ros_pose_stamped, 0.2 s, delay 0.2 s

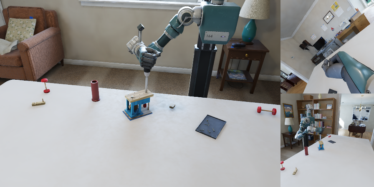R 529 -273 293, 36 93 -11, 93 -35 5, 0, tips 35 65 102, 20 41 65, 5 39 66, -9 33 65, -21 29 64. Base. Camera 1442 -235 662, -85 -12 -51, -15 99 1
pose: {position: {x: 0.5286, y: -0.2731, z: 0.2934}, orientation: {x: -0.604, y: -0.436, z: -0.559, w: 0.364}}
gripper: {position: 0.0000}
thumb: {thumb_x: 0.0354, thumb_y: 0.0652, thumb_z: 0.1017}
index: {index_x: 0.0205, index_y: 0.0412, index_z: 0.0650}
middle: {middle_x: 0.0054, middle_y: 0.0393, middle_z: 0.0662}
ring: {ring_x: -0.0093, ring_y: 0.0327, ring_z: 0.0649}
little: {little_x: -0.0215, little_y: 0.0295, little_z: 0.0636}
base: {forward: 0.0000, left: 0.0000, turn_left: 0.000}

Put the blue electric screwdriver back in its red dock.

pose: {position: {x: 0.5293, y: -0.2726, z: 0.2905}, orientation: {x: -0.598, y: -0.433, z: -0.565, w: 0.368}}
thumb: {thumb_x: 0.0342, thumb_y: 0.0665, thumb_z: 0.1011}
index: {index_x: 0.0206, index_y: 0.0461, index_z: 0.0549}
middle: {middle_x: 0.0045, middle_y: 0.0441, middle_z: 0.0540}
ring: {ring_x: -0.0111, ring_y: 0.0397, ring_z: 0.0479}
little: {little_x: -0.0220, little_y: 0.0404, little_z: 0.0476}
base: {forward: -0.0001, left: 0.0000, turn_left: 0.000}
